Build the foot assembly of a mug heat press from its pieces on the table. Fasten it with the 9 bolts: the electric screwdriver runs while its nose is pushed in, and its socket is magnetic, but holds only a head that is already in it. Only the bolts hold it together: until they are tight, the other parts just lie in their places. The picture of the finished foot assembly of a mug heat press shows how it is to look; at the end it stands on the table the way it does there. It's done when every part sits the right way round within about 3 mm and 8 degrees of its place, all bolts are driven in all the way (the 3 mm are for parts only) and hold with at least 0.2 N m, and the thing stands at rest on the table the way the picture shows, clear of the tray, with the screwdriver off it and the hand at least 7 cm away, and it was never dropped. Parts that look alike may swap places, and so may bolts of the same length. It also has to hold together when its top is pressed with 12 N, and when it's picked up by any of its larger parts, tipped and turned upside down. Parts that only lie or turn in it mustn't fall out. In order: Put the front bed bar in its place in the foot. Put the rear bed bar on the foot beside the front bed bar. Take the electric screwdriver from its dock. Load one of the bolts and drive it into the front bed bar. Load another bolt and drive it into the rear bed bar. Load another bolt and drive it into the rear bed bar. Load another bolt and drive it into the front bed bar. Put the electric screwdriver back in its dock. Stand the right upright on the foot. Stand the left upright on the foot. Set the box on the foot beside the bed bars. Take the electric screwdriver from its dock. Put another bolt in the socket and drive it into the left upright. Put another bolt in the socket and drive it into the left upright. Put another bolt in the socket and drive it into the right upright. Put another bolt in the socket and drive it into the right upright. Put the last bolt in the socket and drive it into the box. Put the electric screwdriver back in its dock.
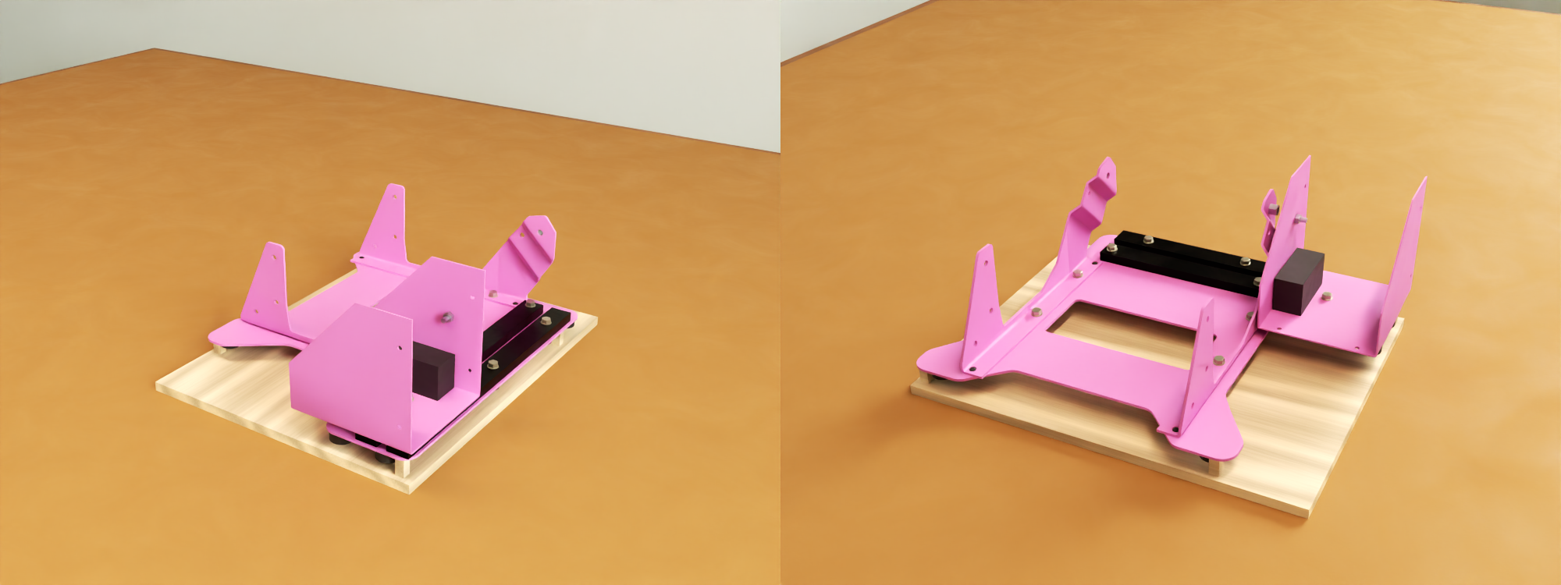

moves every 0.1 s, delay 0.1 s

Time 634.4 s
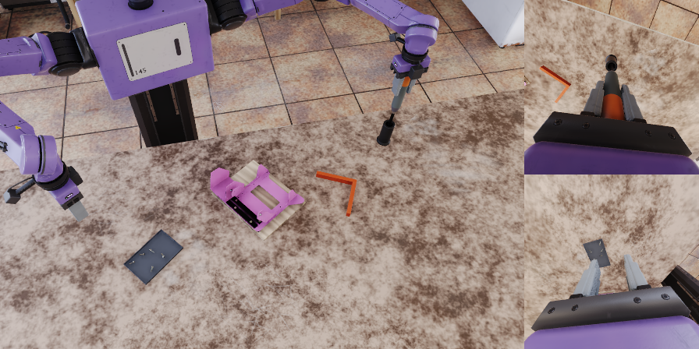C555 R386724383500600500429500570044e323658437 L604732493501600500596499528030e542677550

L499463500
L499473500
hold
hold
hold
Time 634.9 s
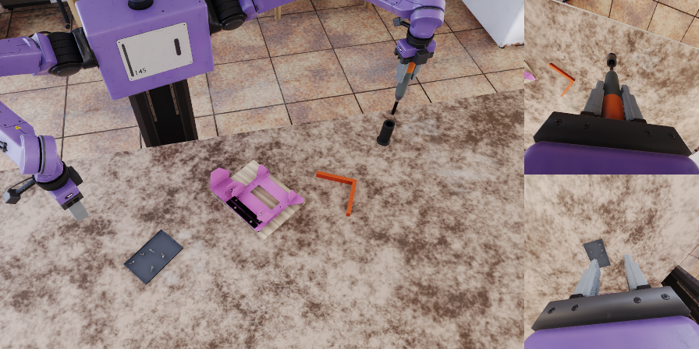C555 R386724383500600500429500570044e324658437 L604720493501600500596499528030e541671548

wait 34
L500498501
L500491501
L500481501
L499466500501500500500
L499454500
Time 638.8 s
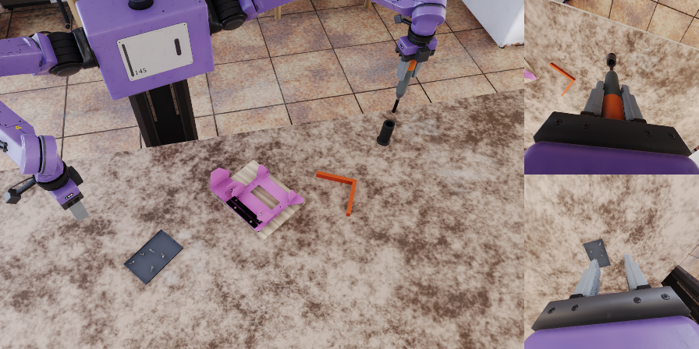C555 R386724383500600500429500570044e323658437 L604716493501600500596499528030e541669547

L499447500
L499446500
L499451500
L499457499499500499500
L499470499
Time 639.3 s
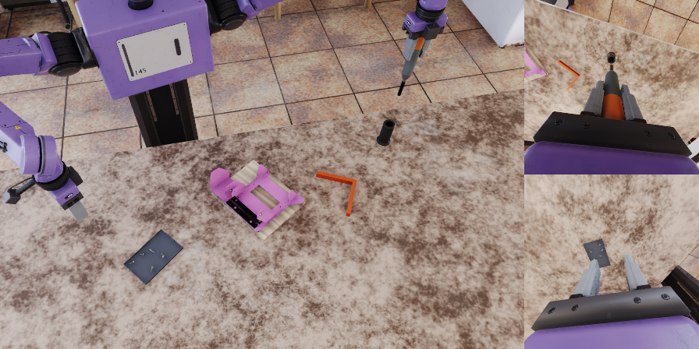C555 R386724383500600500429500570044e323658437 L604696493501600501596499528030e537661540

L499482499
L499493500500500500500
hold
hold
L500499500
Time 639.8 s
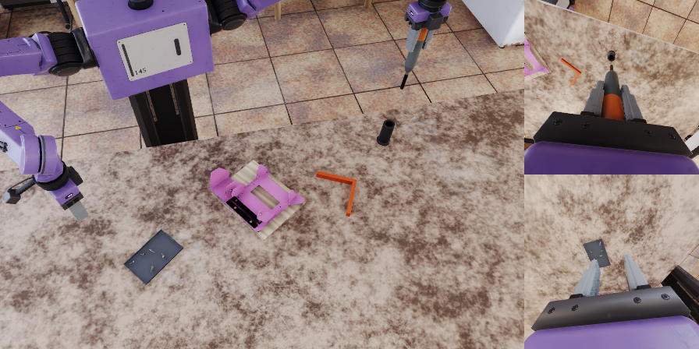C555 R386724383500600500429500570044e323658437 L604692493501600500596499528030e536659538

hold
hold
hold
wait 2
R499505500 L499504500e499503500
R499514500e500513500 L499512500e499512500
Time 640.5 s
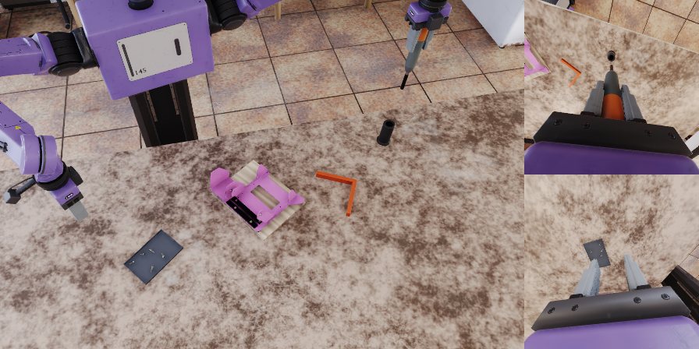C555 R386724383500600500429500570044e323658437 L604692493501600500596499528030e536659538

R499524500e500524500 L499523500e499522500
R500532500e500532500 L499531500e499532500
R500537500e500538501 L499536500e499537500
R500539500e500540501 L499537501e499540499
R499537501e501538502 L499536501e498539498
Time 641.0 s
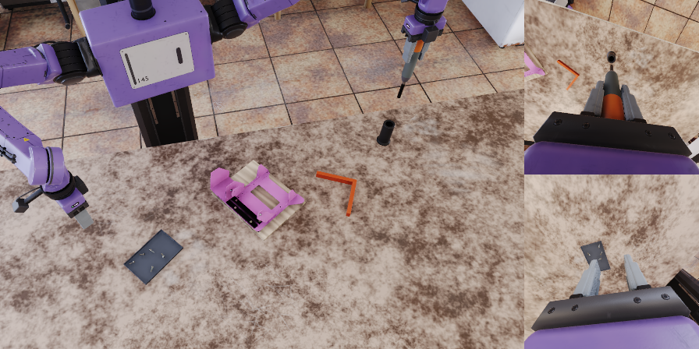C555 R386736383500600500429500570044e323669437 L604705493501600501596499528030e537670539

R499531501e501533503 L499530501e497534497
R499523500e502525503 L499522500e496526496
hold
hold
hold
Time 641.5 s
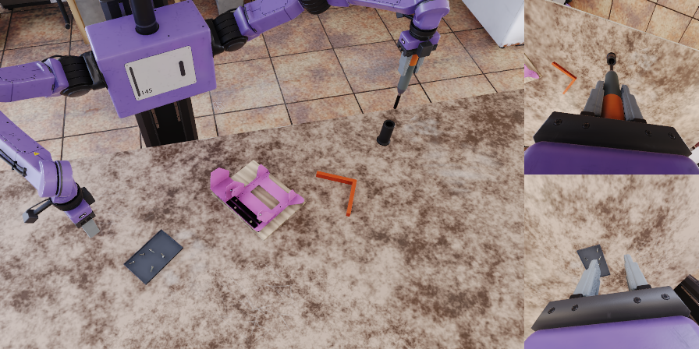C555 R386745382500600500429500570044e323679437 L604713493501600500596499528030e536680538

L499499501
hold
hold
hold
hold
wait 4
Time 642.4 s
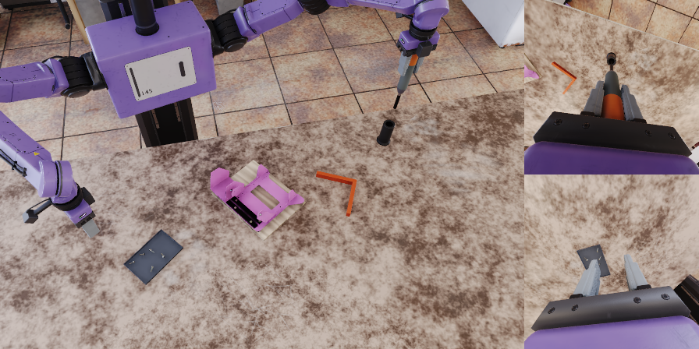C555 R386745382500600500429500570044e324679437 L604714493501600500596499528030e536680538

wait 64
R501501501500499500500
R507507502501495500500
R514515503503489500467
R523523503505481500500
R530529503507473499500
R535532503509466499500
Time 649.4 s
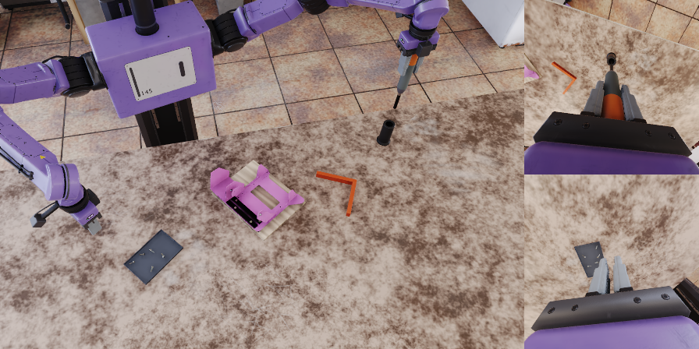C555 R390748383500600502423498563011e327679435 L604713493501600500596499528030e536680538

R535532504510462499500
R534531505511460499500
R532530505511459499500
R532528504511458498500
R532527503511458498500
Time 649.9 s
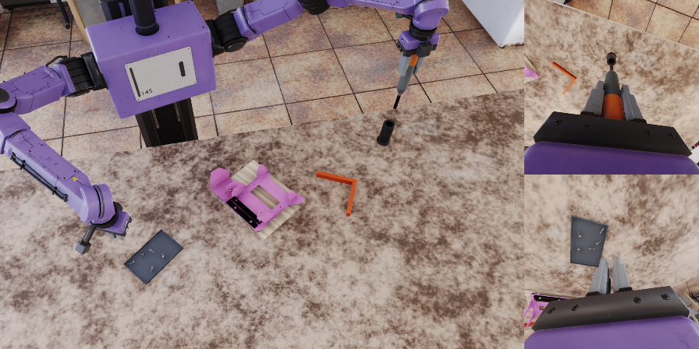C555 R404762385495598517401493512011e346684424 L604713493501600500596499528030e536680538

R533528502510459498500
R533530503510460499500
R532533503509462499500
R529534503509465499500
R523535502507472499500
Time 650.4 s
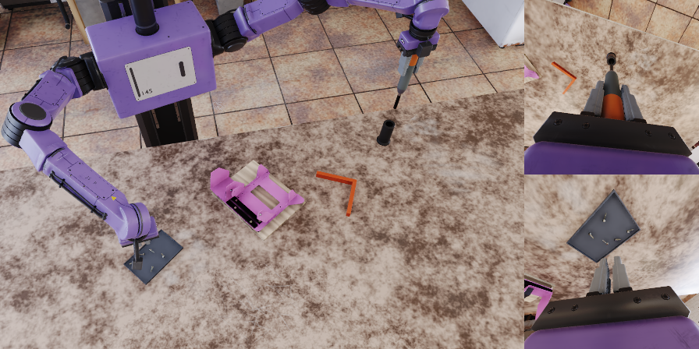C555 R417774386484595525410497457011e366693420 L604714493501600500596499528030e536680538

R517534501505479499500
R510531501503487499500
R505525501
R501516501
R500508500
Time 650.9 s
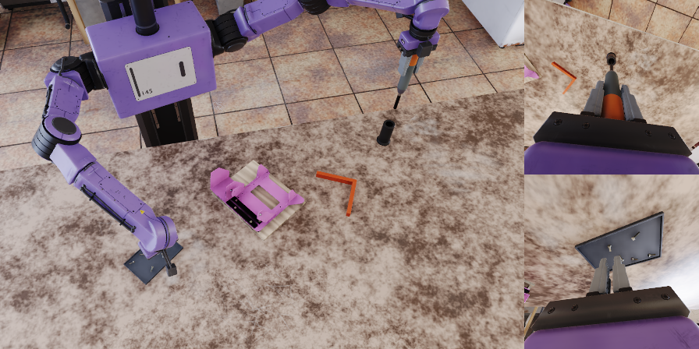C555 R423785386479594527423501437011e374700419 L604714493501600500596499528030e536680538

hold
hold
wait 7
R499500500500501500500
R499503500500504500500
R499505501500507500500
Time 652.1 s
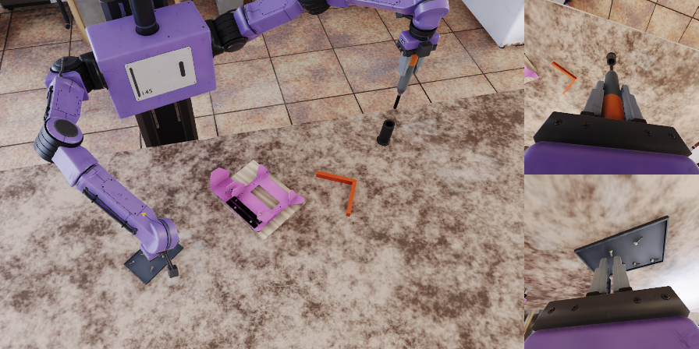C555 R423787386479594527422501437011e374702419 L604714493501600500596499528030e536680538

R499507501500509500500
R499507501500509500500
R499506501
R500505500
R500504500
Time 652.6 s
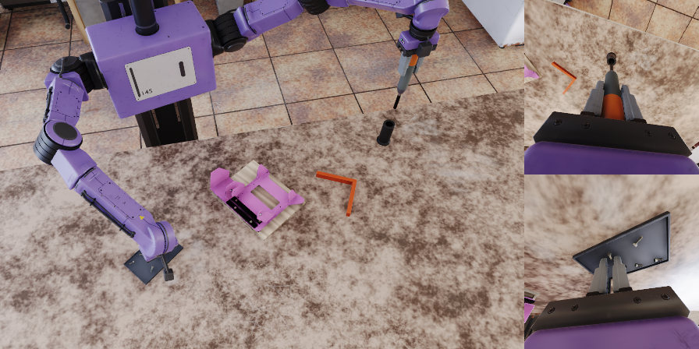C555 R423790387482594529416501445011e373703418 L604713493501600500596499528030e536680538

R500503500
R500503501
R500504501
R499500500
hold
hold
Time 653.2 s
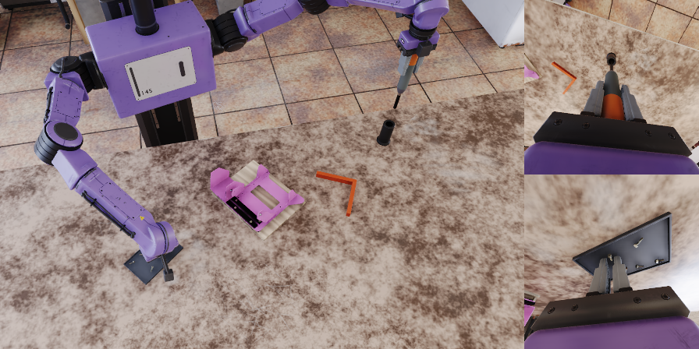C555 R423790386482594529416500445011e373704418 L604713493501600500596499528030e536680538

hold
hold
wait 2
R500500501500500500489
hold
R500501501
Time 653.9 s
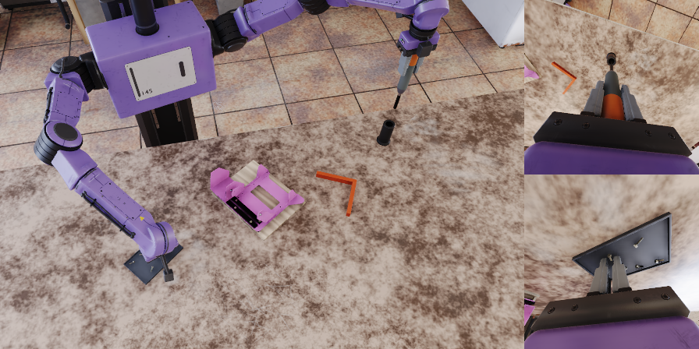C555 R423790387482594529416501445002e373704418 L604714493501600500596499528030e536680538

hold
hold
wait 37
R500497500 L499495499
R501487500500499499500 L498486498500501500500
R507478499500495495500 L493478493500503499500
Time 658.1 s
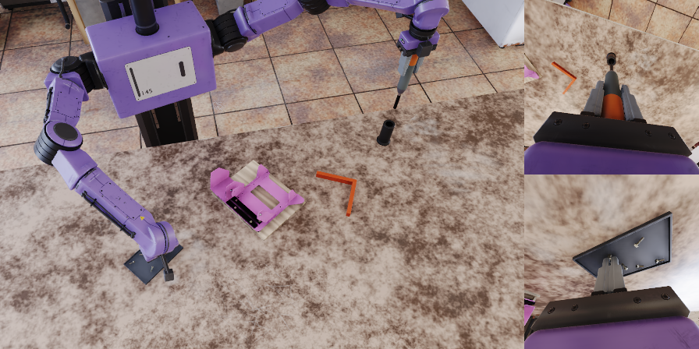C555 R423790387482594529416501445002e373703418 L604713493501600500596499528030e536679538

R518472497499488487500 L485474481500508498500
R529474496498481479500 L476477467500513497500
R537480496497475472500 L469483454501518497500
R540487498497472469500 L465490447501521497500
R540492502497471467500 L462493445501524497500
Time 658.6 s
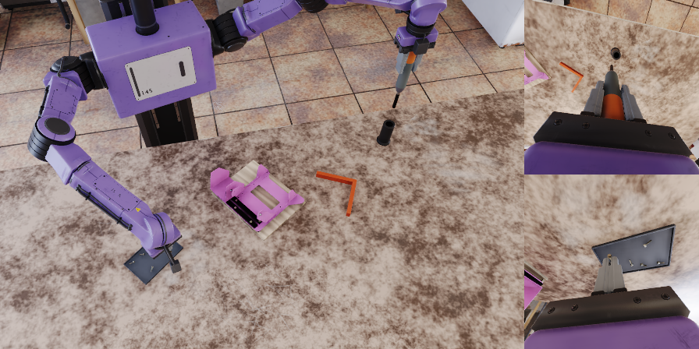C555 R432781386498597525432516429002e369700418 L597705483504600501599496514030e533675532

R538496508497470466500 L460495446501526496500
R534498514497470466500 L458497447501529496500
R529500520497470466500 L455498447502531496500
R525502524497470466500 L452500447502533496500
R521504527497470466500 L450502449502534496500
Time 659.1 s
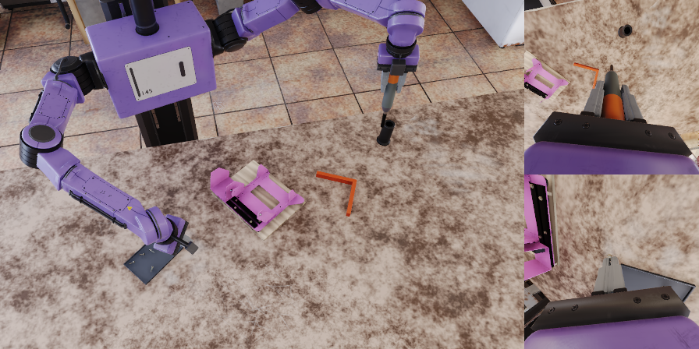C555 R447780390530592527478534408002e359707417 L581704461509600501597491476030e529671526

R518505528497470466500 L448503451502535497500
R516505530497470466500 L448504455503537497500
R515506532498470466500 L447505458503538498500
R514507533498470467500 L445507461503539498500
R513507533498472469500 L443509463503539498500
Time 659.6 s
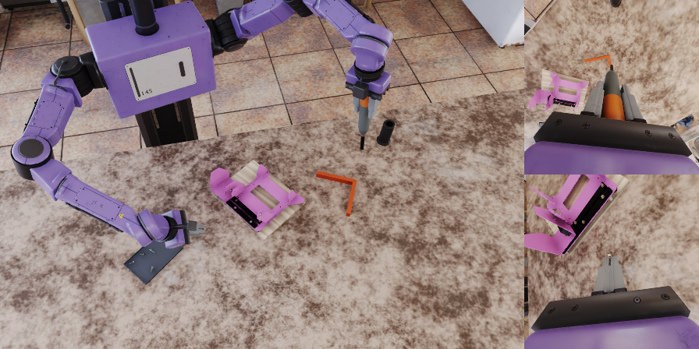C555 R454782401555573541532527409002e352721417 L561706442514599499573489433030e526669519

R511506533498474471500 L441511465503540498500
R510506531498478475500 L440512467504540498500
R508505529498481479500 L440512470504541499500
R507505526498485483500 L439513472504540500500
R505504520499489487500 L439514475504540501500
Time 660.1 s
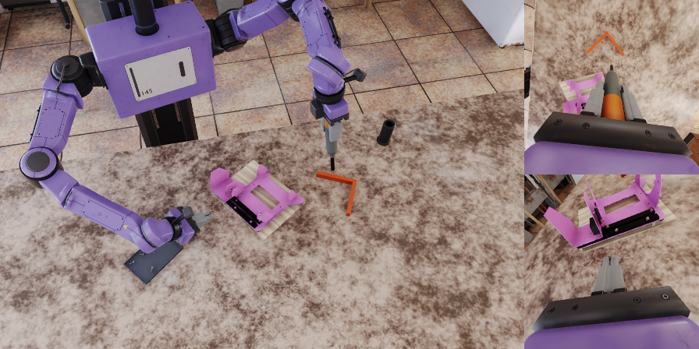C555 R458784414561553559566507425002e353731419 L538711428515599497527493404030e521668512

R503503513 L437515478504540501500
R502501506500497496500 L435515482504539501500
L433516485504538502500
L432516488504537503500
L432517492504536503500
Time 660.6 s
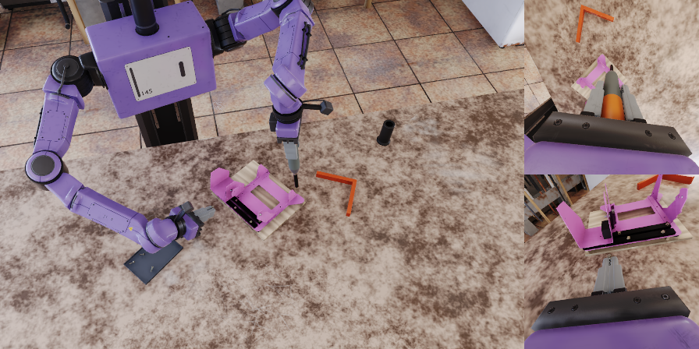C555 R460785418561548563572500430002e354734419 L512717420512599496474499404030e517669504

L433517495503534503500
L435517498503533503500
L435516500503531504500
L435516501503529504500
L436516501502526504500e483503482
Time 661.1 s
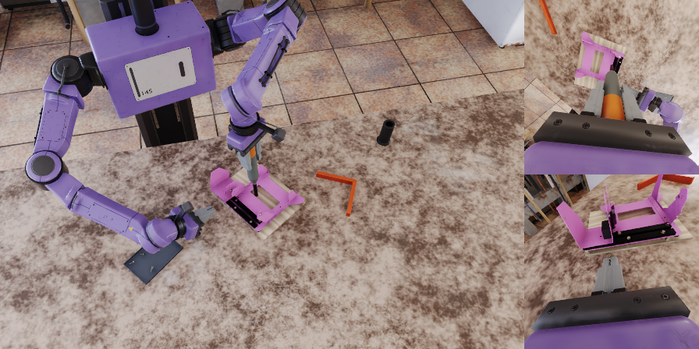C555 R460785418561548563572500430002e354734419 L486725418506600497433502425030e512670498

L439518501502523503500
L446520501502519503500
L456523501502515503500
L468525501501511502500
L481524500
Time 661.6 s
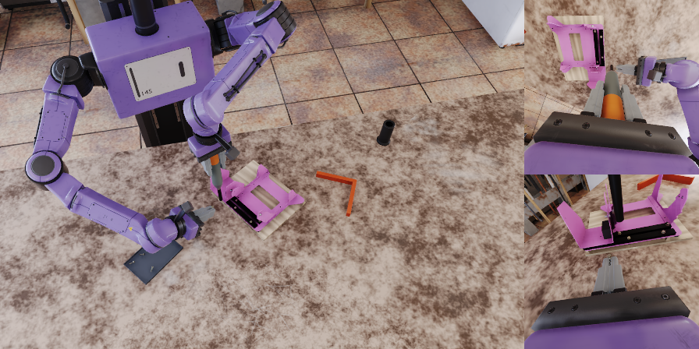C555 R460785418561548563572500430002e354734419 L464733418502600499415501448030e506673490

L491520500500503501500
L497513500
hold
hold
R499499501
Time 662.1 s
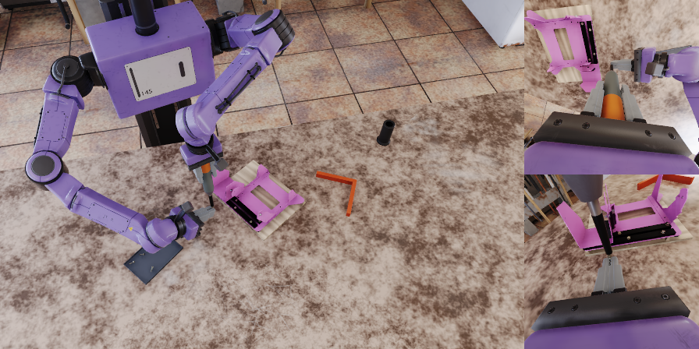C555 R460785418561548563572500430002e354734419 L460740418500600499413500451030e506675488

hold
hold
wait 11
L499499501
L499501503
L499504504
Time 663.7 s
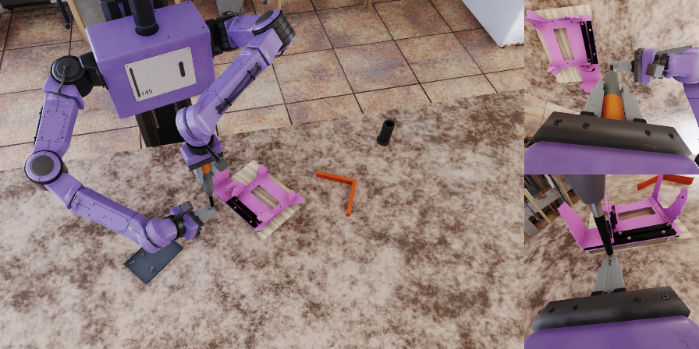C555 R459785418561548563572500430002e354734419 L460740418500600499413500451030e506675488

L499505503
L499504502
L499503500
L500503500
L500503500
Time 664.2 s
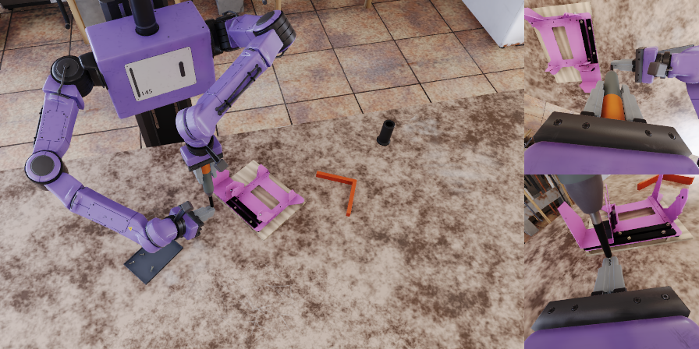C555 R459785418561548563572500430002e354734419 L460742419500600499413500451030e506676488

L500503501
L500498501
hold
hold
hold
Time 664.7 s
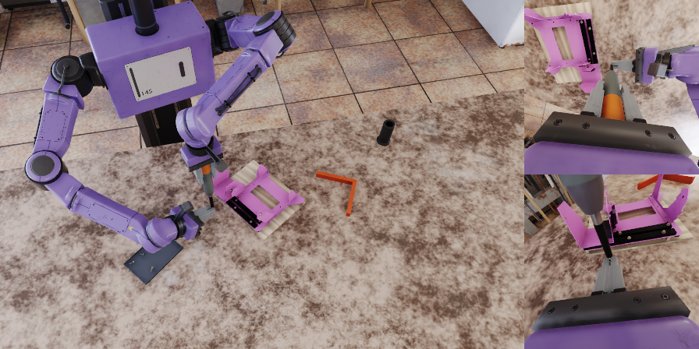C555 R459785418561548563572500430002e354733419 L460742419500600499413500451030e506676488

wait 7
L500499500
L500500500
hold
L500501500
L499500499
hold
hold
L499500499
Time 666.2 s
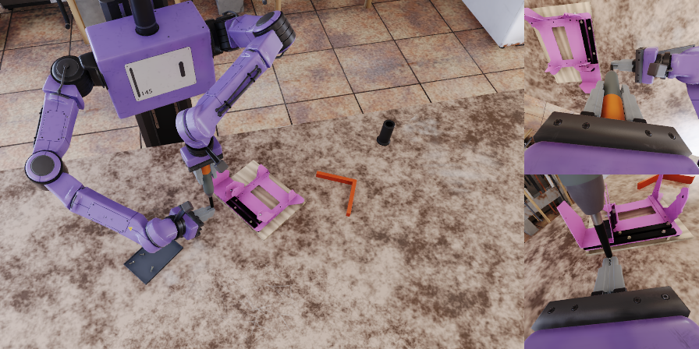C555 R459785418561548563572500430002e354734419 L460742419501600500413500451030e506676488

hold
L500500500
L500499501499492501500
L500499501499472501500
L500500501499451500500
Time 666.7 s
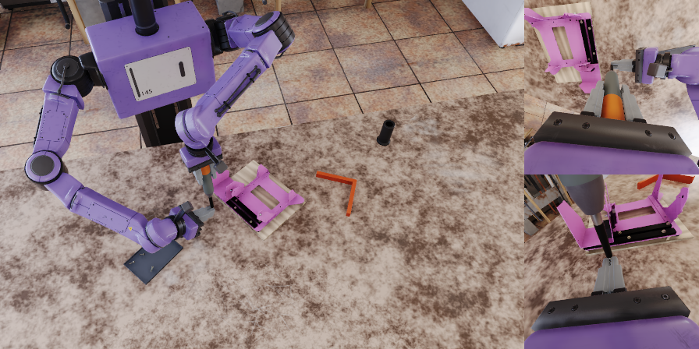C555 R459785418561548563572500430002e354733419 L460742419500600500415500448030e506676488

L500500501500436500500
L500500501500429500500
L499499501500427500500
L499500501500427500500
L499500501500427500500
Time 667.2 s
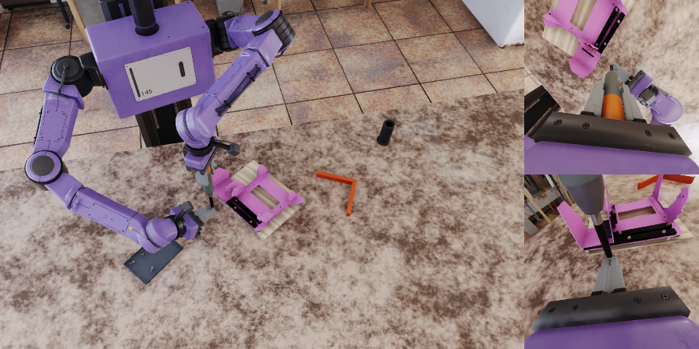C555 R459785418561548563572500430002e354733419 L460742419501600499485500401030e506675488

L499499501500435501500
L499498501500456501500
L499498501500477501500
hold
hold
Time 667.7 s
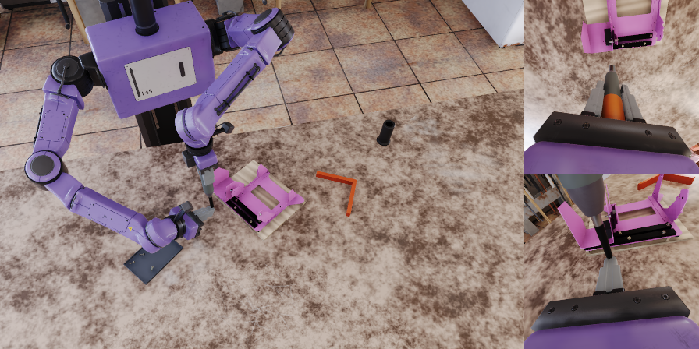C555 R459785418561548563572500430000e354734419 L460742419501600499551499414029e505674489

hold
Le508511497
hold
R500500500
hold
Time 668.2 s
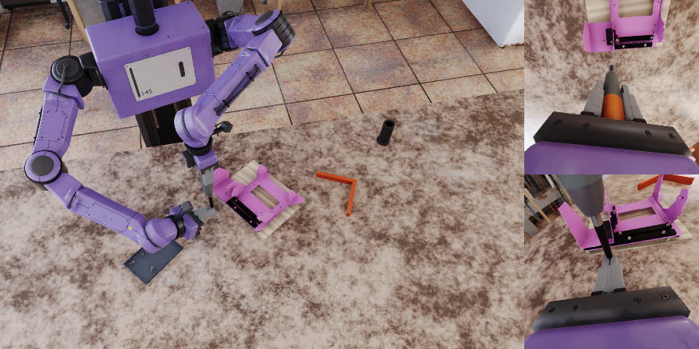C555 R459785418561548563572500430002e354733419 L460742419501600499551498414029e506676488

hold
R500500500500500500514
hold
hold
L501499500
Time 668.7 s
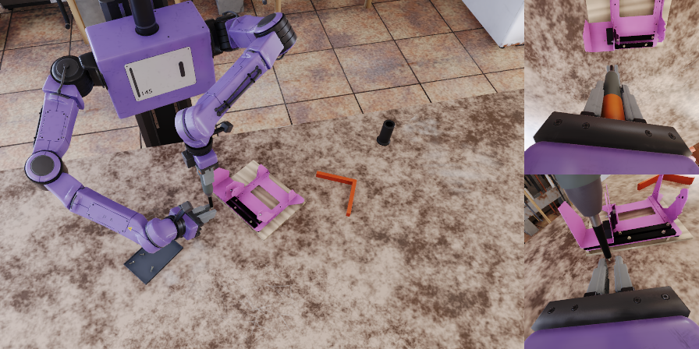C555 R459785418561548563572500430016e354734419 L459742419500600499551499414029e507677488

hold
hold
hold
hold
hold
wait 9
